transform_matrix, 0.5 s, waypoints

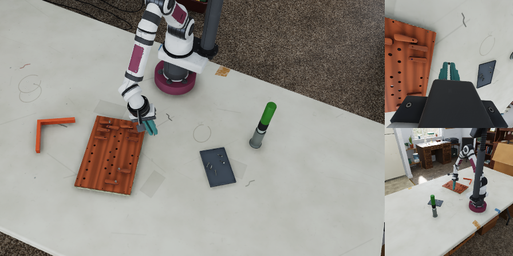R 325 48 77, -16 27 -95, -39 87 31, 6. Camera 1062 356 1255, -56 -13 -82, -37 92 11
matrix: -0.908 -0.388 -0.158 0.325 -0.417 0.869 0.266 0.048 0.035 0.307 -0.951 0.077; gripper: 0.006

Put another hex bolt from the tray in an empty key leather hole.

matrix: -0.881 -0.171 -0.442 0.318 -0.206 0.978 0.031 -0.043 0.427 0.118 -0.897 0.063; gripper: 0.000
